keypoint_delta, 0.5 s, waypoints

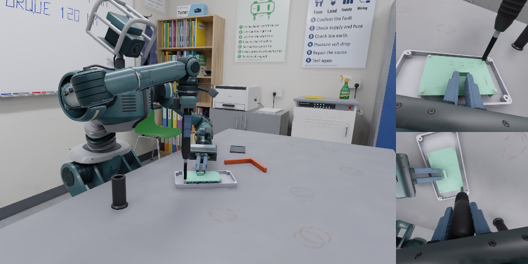R -33 187 844, -1 100 0, 12 1 -99, 31. L 19 344 918, -8 43 -90, -100 0 9, 12. Base. Camera 379, 1 22 98, 100 -2 0

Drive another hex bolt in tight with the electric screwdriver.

R500501500504500470497500530 L501502500499502501499502501 B499500500
